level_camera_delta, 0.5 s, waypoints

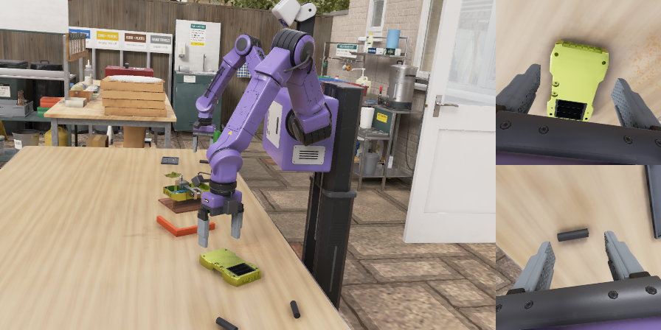R -171 497 2108, 0 100 0, -99 0 13, 66. L -37 488 1109, 0 100 0, 76 0 65, 94. Base. Camera 1320, 2 25 97, 100 -7 0

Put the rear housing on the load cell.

R500500500 L501554499 B500500500
